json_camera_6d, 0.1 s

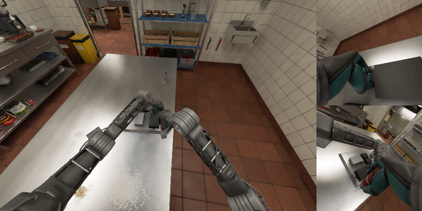R 27 108 567, -2 62 78, -45 -70 55, 27, tips 15 24 124, 24 64 125, 7 66 126, -10 43 55. L -6 56 836, -13 64 76, -93 19 -32, 2, tips 17 -35 106, 18 -60 107, 6 -43 71, -10 -40 63. Base. Head 19 52. Camera 1486, 0 -61 -79
{"right": {"position": [0.027, 0.108, 0.567], "rotation": [-0.893, 0.341, -0.294, -0.450, -0.704, 0.549], "gripper": 0.027, "thumb": [0.015, 0.024, 0.124], "index": [0.024, 0.064, 0.125], "middle": [0.007, 0.066, 0.126], "ring": [-0.010, 0.043, 0.055]}, "left": {"position": [-0.006, 0.056, 0.836], "rotation": [0.347, 0.743, -0.573, -0.929, 0.190, -0.316], "gripper": 0.002, "thumb": [0.017, -0.035, 0.106], "index": [0.018, -0.060, 0.107], "middle": [0.006, -0.043, 0.071], "ring": [-0.010, -0.040, 0.063]}, "base": [0.000, 0.000, 0.000], "head": [0.329, 0.915]}

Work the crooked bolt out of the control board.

{"right": {"position": [0.027, 0.107, 0.567], "rotation": [-0.893, 0.341, -0.294, -0.450, -0.704, 0.549], "gripper": 0.012, "thumb": [0.019, 0.055, 0.113], "index": [0.021, 0.048, 0.120], "middle": [0.006, 0.051, 0.120], "ring": [-0.011, 0.042, 0.056]}, "left": {"position": [-0.006, 0.056, 0.836], "rotation": [0.346, 0.743, -0.573, -0.930, 0.190, -0.316], "gripper": 0.000, "thumb": [0.017, -0.036, 0.106], "index": [0.018, -0.058, 0.107], "middle": [0.006, -0.043, 0.069], "ring": [-0.010, -0.042, 0.060]}, "base": [0.000, 0.000, 0.000], "head": [0.329, 0.915]}
